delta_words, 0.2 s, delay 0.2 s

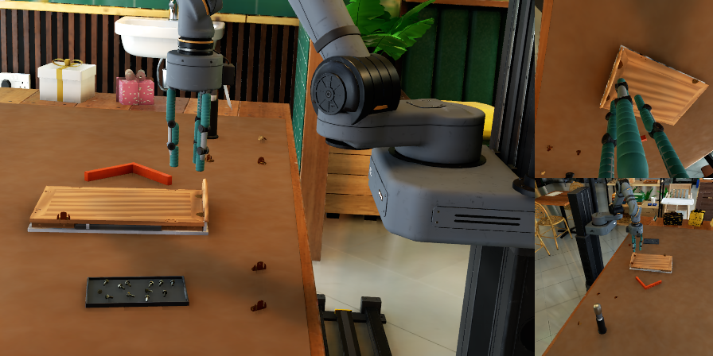R -119 410 1510, -1 100 0, -34 0 -94, 44. Base. Camera 528, 2 28 96, 100 -6 0

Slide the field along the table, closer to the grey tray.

R right 33 down 3 away 19 cw 4
